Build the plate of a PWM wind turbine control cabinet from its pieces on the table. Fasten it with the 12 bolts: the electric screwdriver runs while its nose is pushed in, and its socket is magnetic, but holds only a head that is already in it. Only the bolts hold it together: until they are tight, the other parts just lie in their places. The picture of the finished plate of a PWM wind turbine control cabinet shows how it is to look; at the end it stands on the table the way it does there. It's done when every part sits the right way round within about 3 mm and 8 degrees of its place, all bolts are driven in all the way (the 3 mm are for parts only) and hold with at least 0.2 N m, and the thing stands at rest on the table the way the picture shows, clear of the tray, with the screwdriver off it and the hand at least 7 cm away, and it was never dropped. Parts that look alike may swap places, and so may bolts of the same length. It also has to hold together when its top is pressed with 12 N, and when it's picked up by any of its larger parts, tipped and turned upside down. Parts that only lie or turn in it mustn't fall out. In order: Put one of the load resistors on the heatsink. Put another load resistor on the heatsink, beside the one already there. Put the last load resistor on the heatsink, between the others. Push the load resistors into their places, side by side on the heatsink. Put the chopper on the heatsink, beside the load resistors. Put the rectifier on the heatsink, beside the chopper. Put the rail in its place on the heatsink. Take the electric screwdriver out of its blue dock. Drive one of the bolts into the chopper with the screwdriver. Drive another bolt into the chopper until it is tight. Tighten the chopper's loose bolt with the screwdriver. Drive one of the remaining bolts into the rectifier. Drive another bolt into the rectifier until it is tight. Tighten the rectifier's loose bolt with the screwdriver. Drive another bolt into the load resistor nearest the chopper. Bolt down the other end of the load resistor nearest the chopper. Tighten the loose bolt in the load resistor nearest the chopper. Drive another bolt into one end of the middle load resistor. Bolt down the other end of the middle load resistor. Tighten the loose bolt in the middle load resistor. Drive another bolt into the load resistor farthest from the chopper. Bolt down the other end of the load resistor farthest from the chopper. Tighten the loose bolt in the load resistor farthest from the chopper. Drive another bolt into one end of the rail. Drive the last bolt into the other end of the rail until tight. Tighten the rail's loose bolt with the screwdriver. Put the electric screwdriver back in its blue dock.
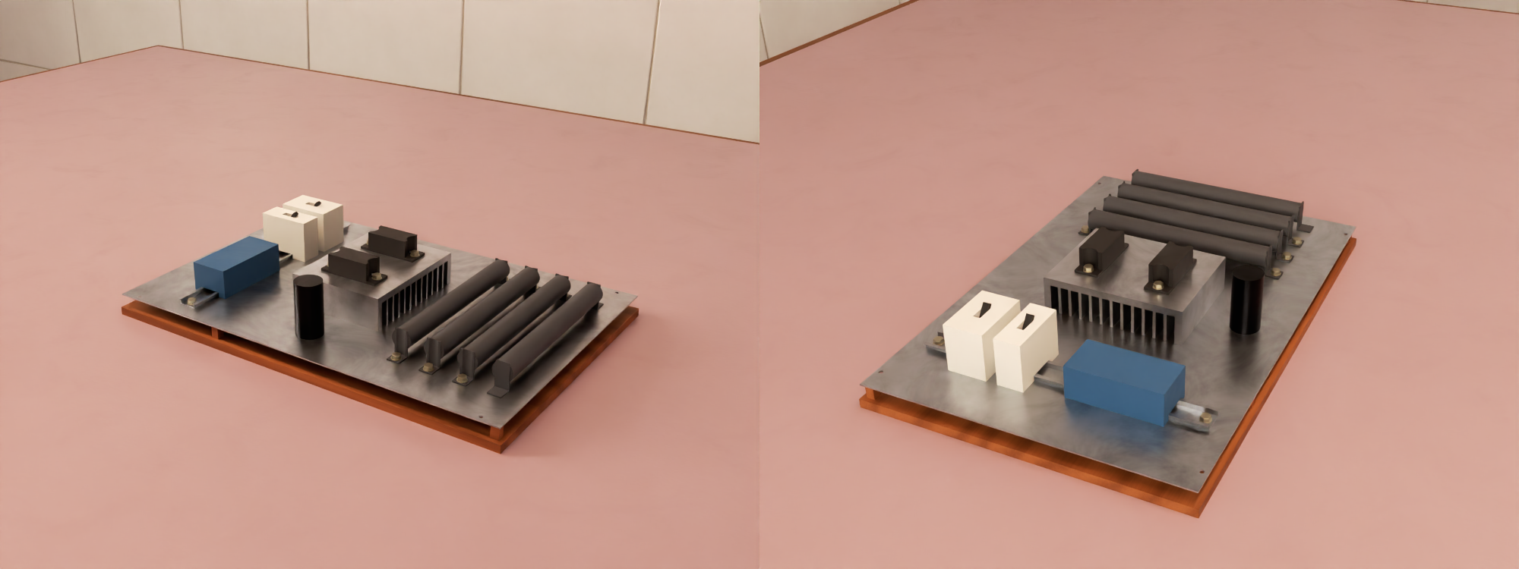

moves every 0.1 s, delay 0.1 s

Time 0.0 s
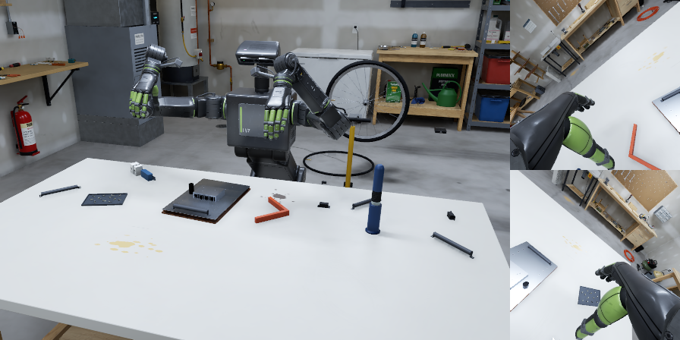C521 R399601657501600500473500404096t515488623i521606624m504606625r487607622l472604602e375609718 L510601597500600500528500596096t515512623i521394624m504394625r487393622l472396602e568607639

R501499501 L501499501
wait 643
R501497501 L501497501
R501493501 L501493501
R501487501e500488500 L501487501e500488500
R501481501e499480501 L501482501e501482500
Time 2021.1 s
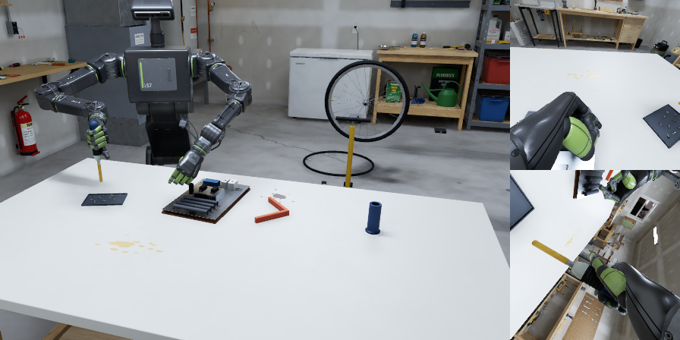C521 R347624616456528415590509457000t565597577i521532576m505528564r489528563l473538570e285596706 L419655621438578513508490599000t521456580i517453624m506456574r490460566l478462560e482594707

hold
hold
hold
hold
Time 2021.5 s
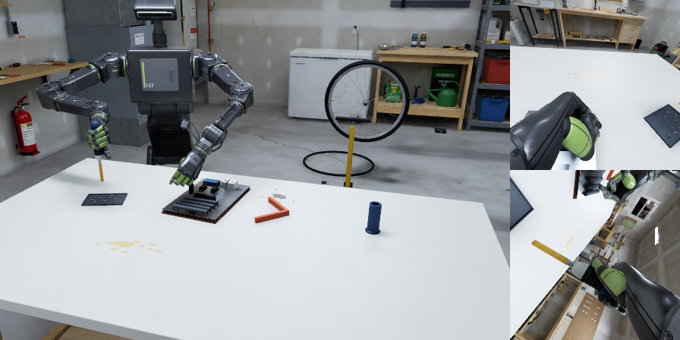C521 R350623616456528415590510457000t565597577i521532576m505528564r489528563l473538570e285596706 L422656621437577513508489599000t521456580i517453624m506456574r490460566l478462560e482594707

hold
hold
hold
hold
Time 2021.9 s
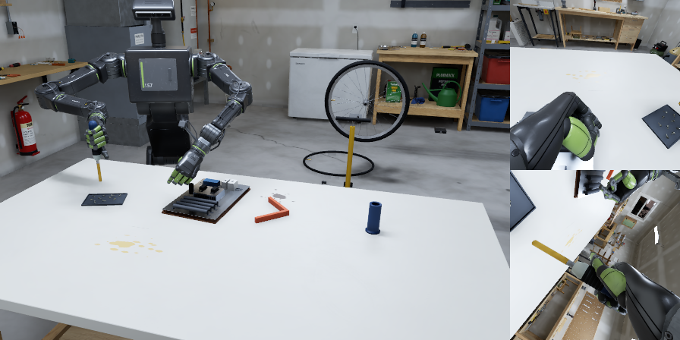C521 R348623616456528415590509457000t565597577i521532576m505528564r489528563l473538570e284596706 L420656621438577513508490599000t521456580i517453624m506456574r490460566l478462560e481594707

hold
hold
hold
hold
hold
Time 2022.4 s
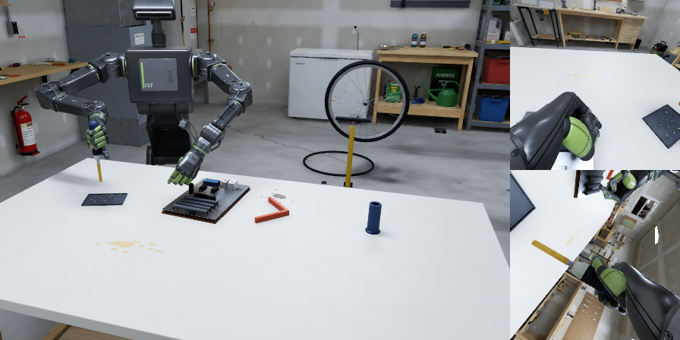C521 R348623616456528415590509457000t565597577i521532576m505528564r489528563l473538570e284596706 L421656621438577513508490599000t521456580i517453624m506456574r490460566l478462560e481594707

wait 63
R501499502500499500500
R503504504500495500500
R505509506501491500500
R508514508501487500500
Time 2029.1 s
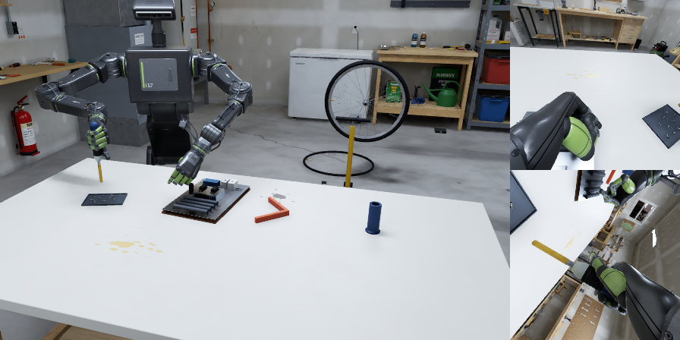C521 R349625617460528413592510461000t565597577i521532576m505528564r489528563l473538570e284597707 L421656621438577513508490599000t521456580i517453624m506456574r490460566l478462560e481594707

R510518509500485499500
R510519510500485499500
R509519510500485500500
R507517509501488500500
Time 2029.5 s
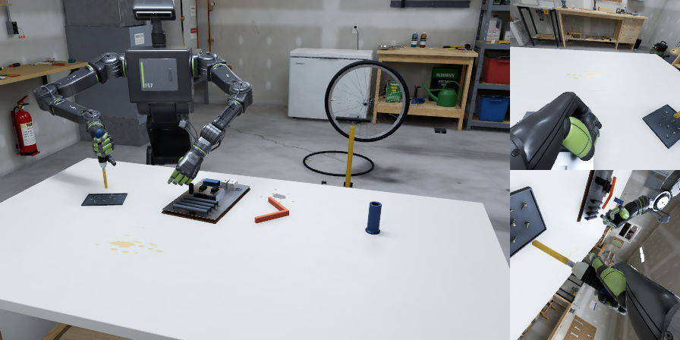C521 R354633620480528406598509482000t565597577i521532576m505528564r489528563l473538570e281599711 L421656621438577513508490599000t521456580i517453624m506456574r490460566l478462560e481594707

R506514507501492500500
R504507504500496500500
hold
R500498501501499500500
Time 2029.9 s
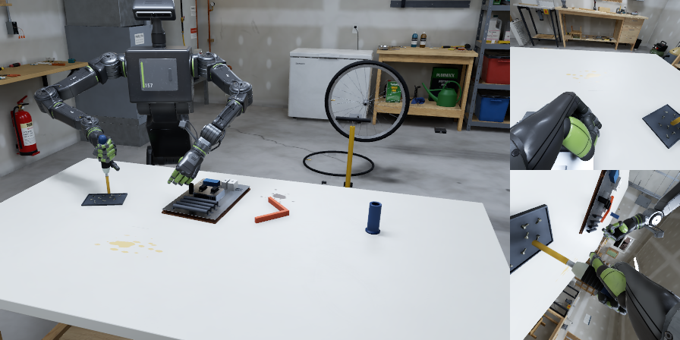C521 R357639622489528405599509492000t565597577i521532576m505528564r489528563l473538570e280602713 L421656621438577513508490599000t521456580i517453624m506456574r490460566l478462560e481594707

hold
hold
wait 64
R500499501
R501502501
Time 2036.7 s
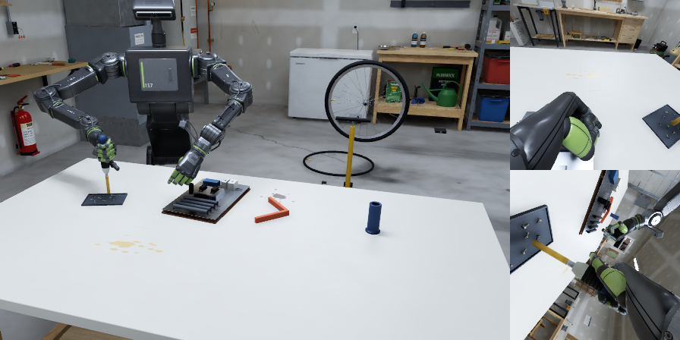C521 R356639621490529405599510493000t565597577i521532576m505528564r489528563l473538570e279601713 L421656621438577513508490599000t521456580i517453624m506456574r490460566l478462560e481594707

R501506502
R501507502500500499500
R500506502
R500503501
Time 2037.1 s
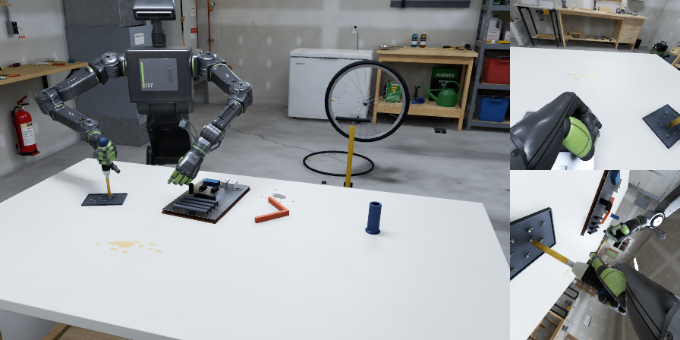C521 R357641622490528405599509493000t565597577i521532576m505528564r489528563l473538570e280604714 L421656621438577513508490599000t521456580i517453624m506456574r490460566l478462560e481594707

R500501501
R500500501
R500500502
R500500502
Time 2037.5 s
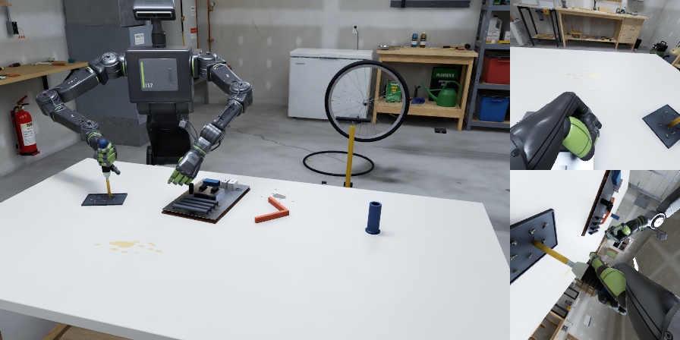C521 R357643622490528405599509493000t565597577i521532576m505528564r489528563l473538570e280605714 L421656621438577513508490599000t521456580i517453624m506456574r490460566l478462560e481594707

hold
hold
hold
hold
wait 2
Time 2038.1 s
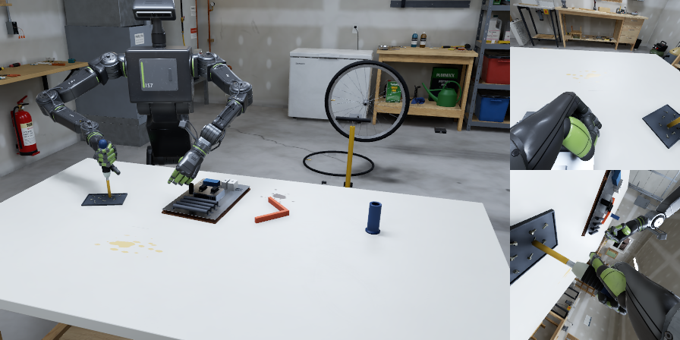C521 R357643622490528405599509493000t565597577i521532576m505528564r489528563l473538570e280605714 L421656621438577513508490599000t521456580i517453624m506456574r490460566l478462560e481594707

hold
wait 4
R500499501500501501500
R500499499500505501500
R499499496500509500500
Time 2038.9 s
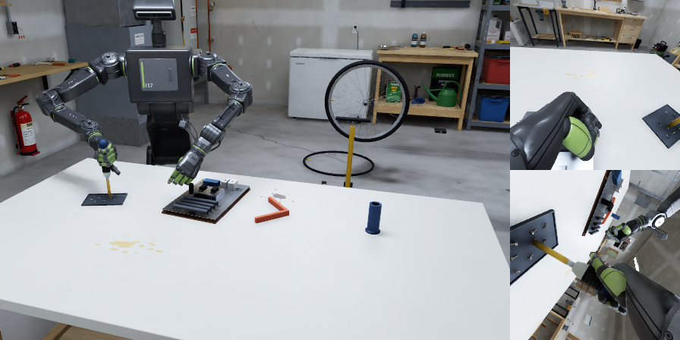C521 R356643622489529405599509491000t565597577i521532576m505528564r489528563l473538570e281605714 L421656621438577513508490599000t521456580i517453624m506456574r490460566l478462560e481594706

R499499494499512500500
R498498494499515500500e515509491
R498498494500518500500r500502495
R498498493500519500500
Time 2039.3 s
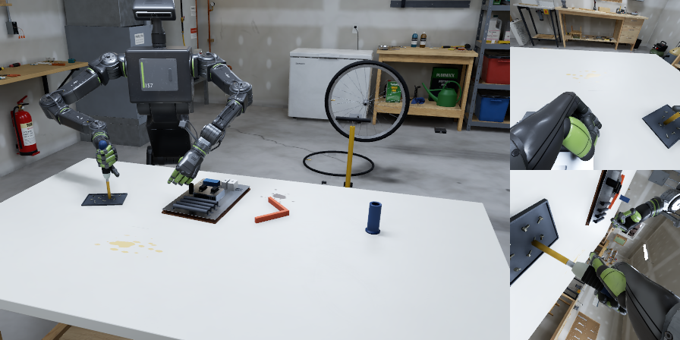C521 R355643619470529409595509472000t565597577i521532576m505528564r489528563l473538570e285608711 L420656621438577513508490599000t521456580i517453624m506456574r490460566l478462560e481594706

R498498493499519500500
R498498494499518500500
R498498495499518500500
R500498496500519500500
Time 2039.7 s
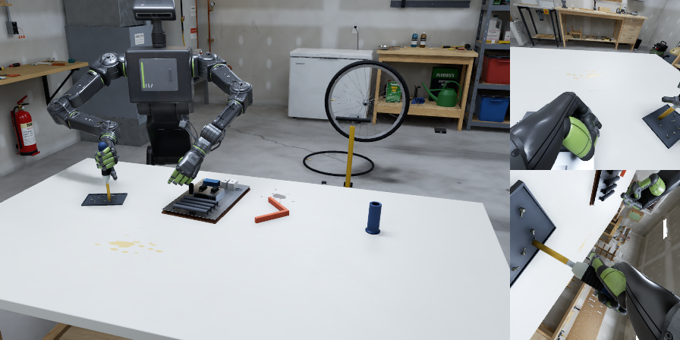C521 R353643616446528421584509447000t565597577i521532576m505528564r489528563l473538570e294612707 L421656621438577513508490599000t521456580i517453624m506456574r490460566l478462560e481594706

R503498499500519500500
R506498503500519500500e534506489
R508498505500519500500
R508498505500518500500
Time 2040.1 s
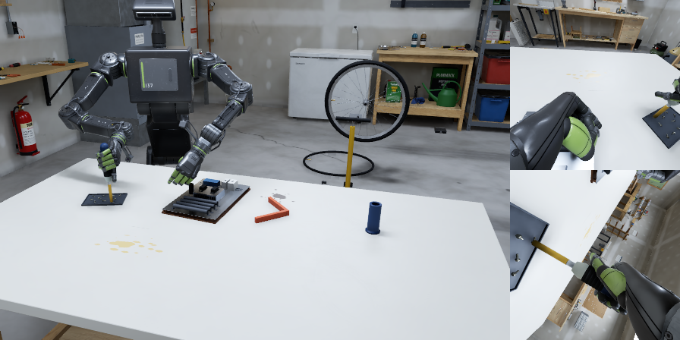C521 R353643617426529439565510425000t565597577i521532576m505528564r489528563l473538570e307616703 L421656621438577513508490599000t521456580i517453624m506456574r490460566l478462560e482594707

R508498504500518500500
R508498504499517500500
R507499504499514500500
R505499503500510500500
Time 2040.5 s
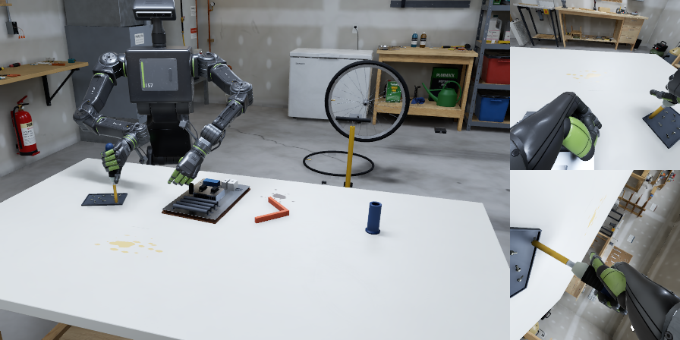C521 R357643620413528460544509411000t565597577i521532576m505528564r489528562l473538570e323618700 L421656621438577513508490599000t521456580i517453624m506456574r490460566l478462560e481594707

hold
R500499501500502500500
R499499501
hold
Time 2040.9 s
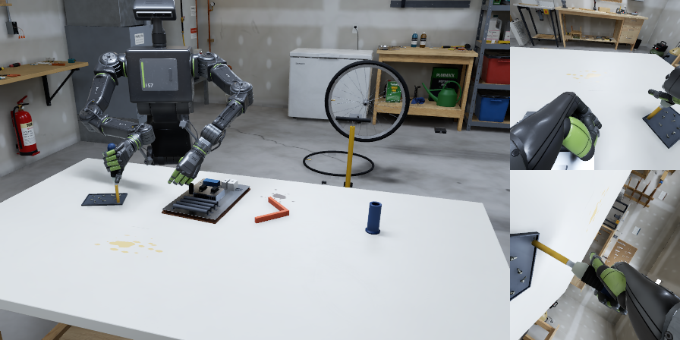C521 R358643620410528467537510408000t565597577i521532576m505528564r489528562l473538570e329618699 L421656621438577513508490599000t521456580i517453624m506456574r490460566l478462560e481594707

hold
hold
hold
hold
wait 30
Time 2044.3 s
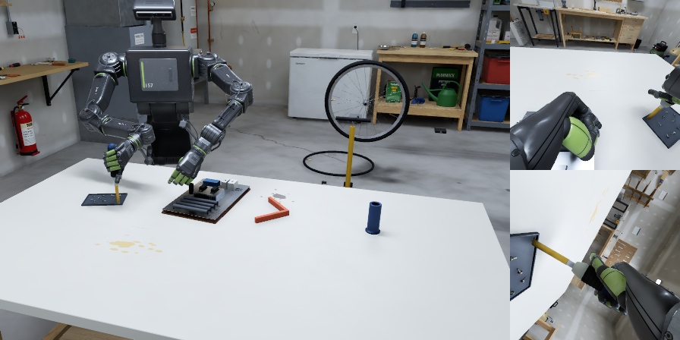C521 R358643620410528467537510408000t565597577i521532576m505528564r489528562l473538570e329618699 L421656621438577513508490599000t521456580i517453624m506456574r490460566l478462560e481594707

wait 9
R500499501500499500500
R501498499500495500500
R502498498500493500500r500502495
R501498498
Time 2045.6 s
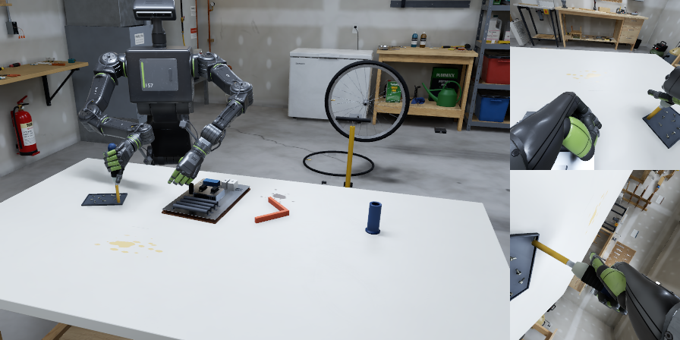C521 R358643620411528463541510410000t565597577i521532576m505528564r489528562l473538570e328618699 L421656621438577513508490599000t521456580i517453624m506456574r490460566l478462560e481594707

R501498499
R501497499499499499500
hold
R499497500
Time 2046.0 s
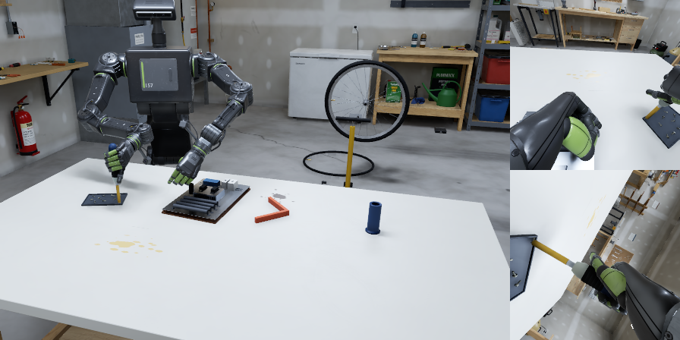C521 R359642619413528460544509411000t565597577i521532576m505528564r489528562l473538570e327618699 L421656621438577513508490599000t521456580i517453624m506456574r490460566l478462560e481594707

hold
hold
hold
R499498502
R498497502
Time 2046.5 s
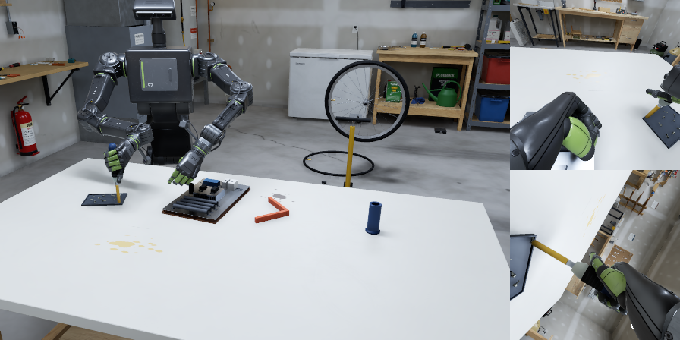C521 R359642618413528460544509411000t565597577i521532576m505528564r489528562l473538570e327618699 L421656621438577513508490599000t521456580i517453624m506456574r490460566l478462560e482594707

R498496502
R499495502
R500493502
R500492501
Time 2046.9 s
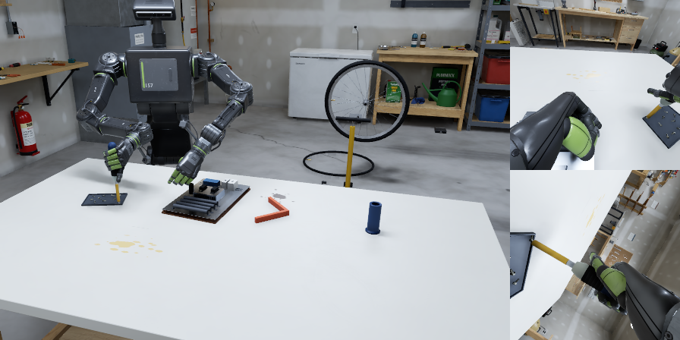C521 R359641619413528460544509411000t565597577i521532576m505528564r489528562l473538570e327617699 L421656621438577513508490599000t521456580i517453624m506456574r490460566l478462560e482594707

R499491501
R499492501
hold
hold
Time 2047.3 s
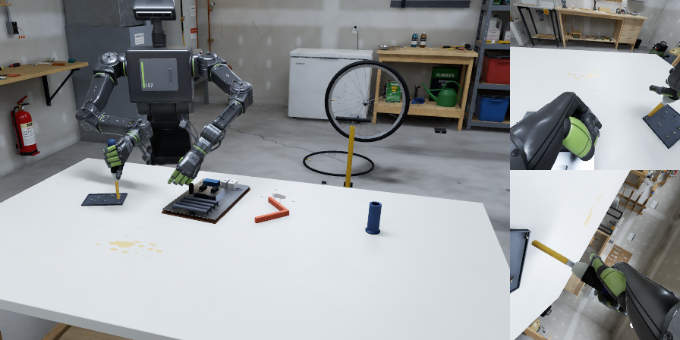C521 R359638619413528460544509411000t565597577i521532576m505528564r489528562l473538570e326617699 L421656621438577513508490599000t521456580i517453624m506456574r490460566l478462560e482594707

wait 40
R499498502500500499500
R494500503499500496500
R489502505497499491500
R483504507495499487500e474505508
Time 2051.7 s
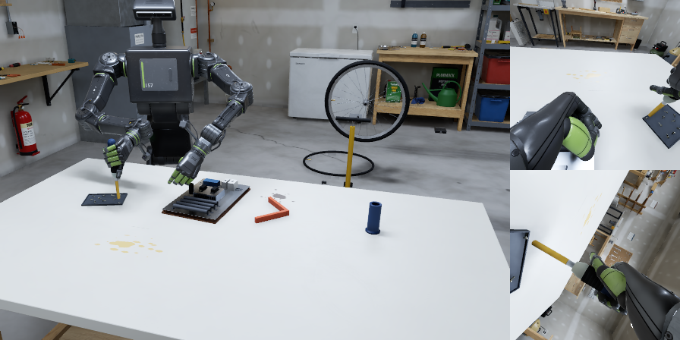C521 R358639619413529460544508411000t565597577i521532576m505528564r489528562l473538570e325617699 L421656621438577513508490599000t521456580i517453624m506456574r490460566l478462560e482594707

R480505508494498485500
R478508508494498484500
R478509507493498483500
R479510506493498482500
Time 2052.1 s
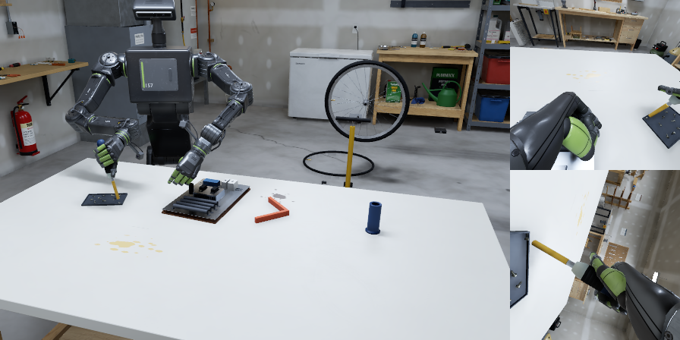C521 R351643622422543454547491412000t565597577i521532576m505528564r489528562l473538570e312620704 L421656621438577513508490599000t521456580i517453624m506456574r490460566l478462560e482594707

R480512507494498482500
R481514507493498483500
R481516507493498483500
R483516506493498483500e477504520
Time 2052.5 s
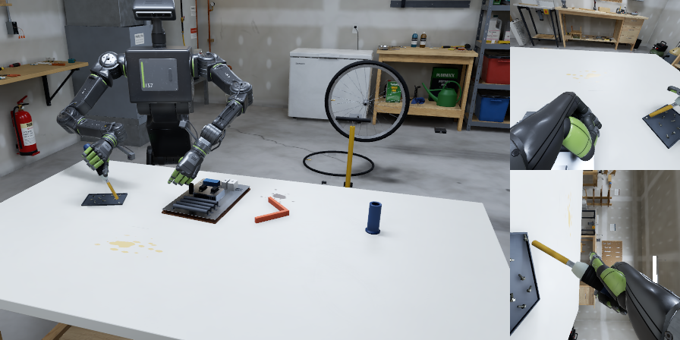C521 R342649624437557447544470415000t565597577i521532576m505528564r489528562l473538570e299624713 L421656621438577513508490599000t521456580i517453624m506456574r490460566l478462560e481594707

R484516506493498483500
R486518505494498482500
R488518504494498482500
R489518503493498484500
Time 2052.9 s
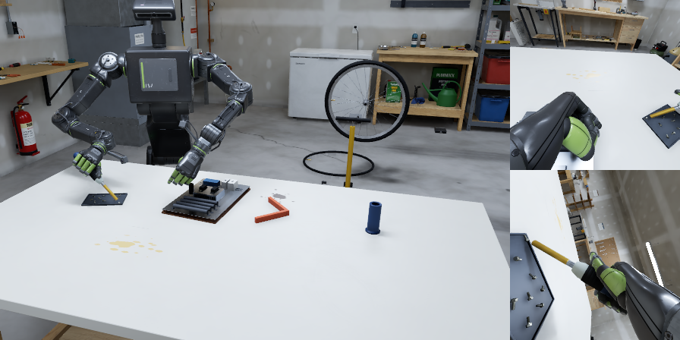C521 R336658625455566439536451421000t565597577i521532576m505528564r489528562l473538570e290626722 L421656621438577513508490599000t521456580i517453624m506456574r490460566l478462560e482594707

R491518503494498485500
R492515502495498488500
R494511501496499490500
R497506502498499494500
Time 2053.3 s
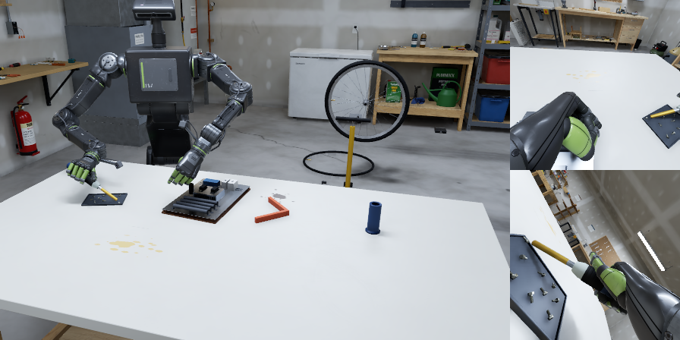C521 R333666625472568432526438426000t565597577i521532576m505528564r489528562l473538570e288629730 L421656621438577513508490599000t521456580i517453624m506456574r490460566l478462560e481594706

hold
hold
R501498501
hold
hold
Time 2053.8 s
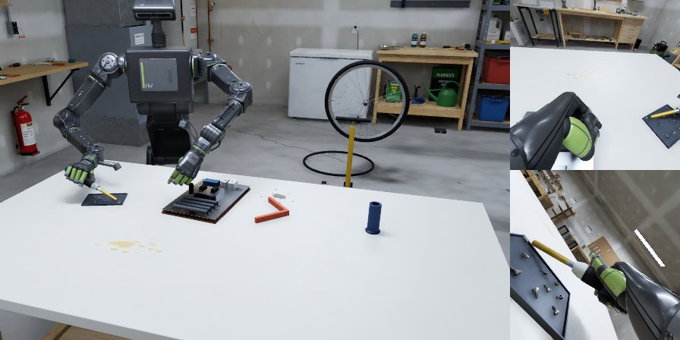C521 R332668626476568431524435428000t565597577i521532576m505528564r489528562l473538570e288630731 L421656621438577513508490599000t521456580i517453624m506456574r490460566l478462560e481594706

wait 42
R502499501
R503500501500501500500
R504501501
R503501501
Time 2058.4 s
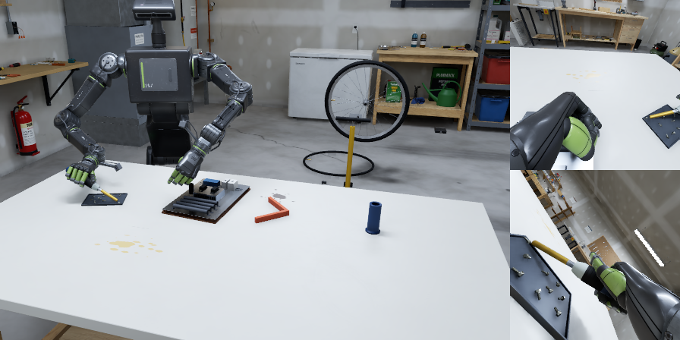C521 R333669625475568431523435428000t565597577i521532576m505528564r489528562l473538570e289631731 L421656621438577513508490599000t521456580i517453624m506456574r490460566l478462560e481594707

R503501501
R503501500e504499496
R503502500
R501502499
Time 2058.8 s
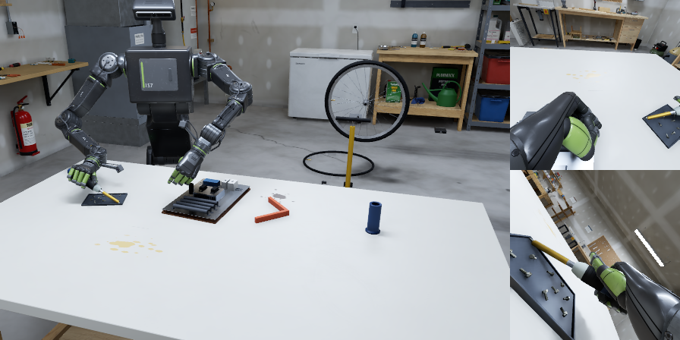C521 R334670625475568431523435428000t565597577i521532576m505528564r489528562l473538570e290631730 L421656621438577513508490599000t521456580i517453624m506456574r490460566l478462560e481594706

R501501499
R501500499
hold
hold
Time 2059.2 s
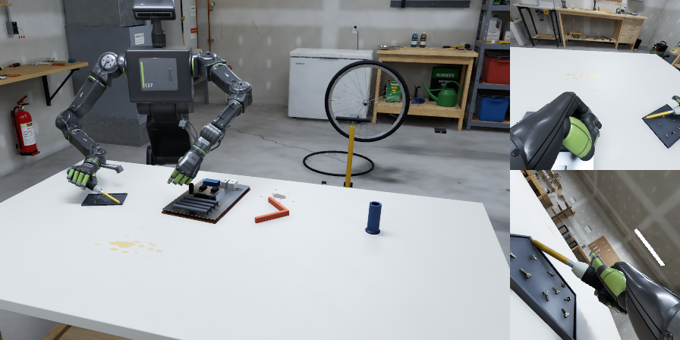C521 R334671625476568431523435428000t565597577i521531575m505528563r489528562l473538570e291631730 L420656621438577513508490599000t521456580i517453624m506456574r490460566l478462560e481594706

hold
hold
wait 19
R501500501503503500500
R500501502506504499500
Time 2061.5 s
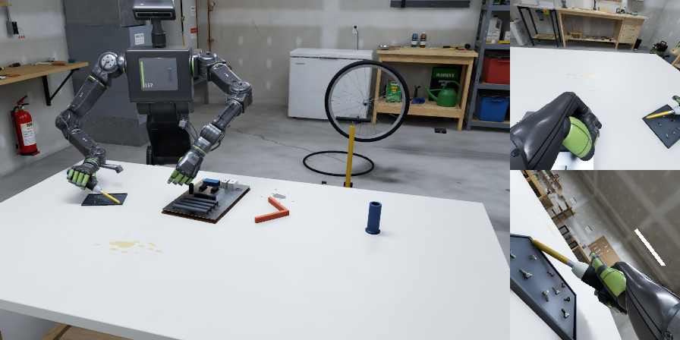C521 R334671624476568431523435428000t565597577i521531575m505528563r489528562l473538570e291631730 L420656621438577513508490599000t521456580i517453624m506456574r490460566l478462560e481594706

R500501502507505499500
R500500503507505499500
R501500503507505500500
R500500503507505500500
